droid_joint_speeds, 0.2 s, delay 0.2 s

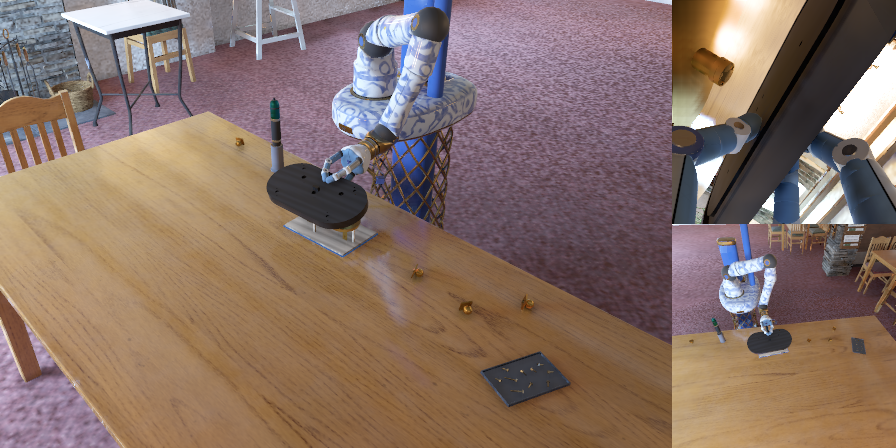R joints -71 64 -18 131 50 -74 22, 482 238 145, 98 9 -20, 20 1 98, 11, tips 0 -26 147, 5 6 146, -5 6 146. Torso joints 585. Base. Camera 1458 1300 933, -58 -61 -54, -73 69 0

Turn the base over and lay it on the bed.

[-0.10, 0.33, 0.12, -0.22, 0.34, -0.30, 0.05, 0.77, 0.000, 0.000, 0.000, 0.000, 0.000, 0.000, 0.000, 0.000, 0.000, 0.000, 0.000, 0.000, 0.00]
